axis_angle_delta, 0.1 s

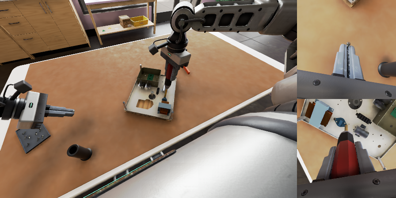R 386 -267 939, -1 0 -100, 100 9 -1, 31. L 412 167 889, -1 -68 -73, -99 8 -7, 2. Base. Head -25 54. Camera 105 -30 1248, 53 -25 -81, -42 -91 0

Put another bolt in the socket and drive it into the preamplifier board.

right position: -0.1 -0.1 -0.8; rotation: 0.24 0.97 -0.08 0.6; gripper: 0.0
left position: -0.1 -2.0 1.0; rotation: -0.39 0.36 0.85 9.3; gripper: 0.0
base: 0.0 0.0 0.0
head: 0.1 0.0
